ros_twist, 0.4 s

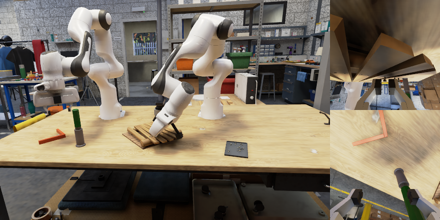R 521 -441 179, 1 0 -100, -56 83 0, 80. L 517 50 60, -19 -53 -82, 94 -34 0, 12. Camera 1460 198 436, -96 -11 -26, -10 99 -4

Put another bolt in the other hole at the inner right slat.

right_twist: {linear: {x: 0.000, y: 0.000, z: 0.000}, angular: {x: 0.00, y: 0.00, z: 0.00}}
right_gripper: {position: 0.080}
left_twist: {linear: {x: 0.005, y: 0.040, z: 0.035}, angular: {x: 0.13, y: 0.16, z: 0.14}}
left_gripper: {position: 0.012}
